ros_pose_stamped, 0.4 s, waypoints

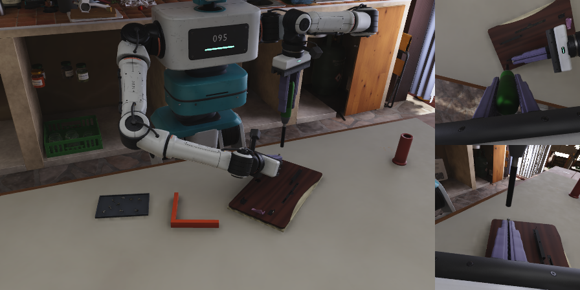R 352 120 53, -46 78 -42, 87 50 -1, 2. L 329 149 229, 0 0 -100, 34 -94 0, 32. Base. Camera 1269 -531 774, -77 37 -52, 42 91 2
right_pose: {position: {x: 0.3523, y: 0.1197, z: 0.0527}, orientation: {x: -0.422, y: -0.728, z: -0.266, w: 0.470}}
right_gripper: {position: 0.0017}
left_pose: {position: {x: 0.3289, y: 0.1486, z: 0.2288}, orientation: {x: 0.985, y: 0.173, z: 0.001, w: 0.002}}
left_gripper: {position: 0.0323}
base: {forward: 0.0000, left: 0.0000, turn_left: 0.000}

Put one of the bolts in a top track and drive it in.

right_pose: {position: {x: 0.3434, y: 0.1414, z: 0.0547}, orientation: {x: -0.418, y: -0.725, z: -0.272, w: 0.475}}
right_gripper: {position: 0.0000}
left_pose: {position: {x: 0.3288, y: 0.1485, z: 0.2300}, orientation: {x: 0.985, y: 0.174, z: 0.001, w: 0.001}}
left_gripper: {position: 0.0003}
base: {forward: 0.0000, left: 0.0001, turn_left: 0.000}
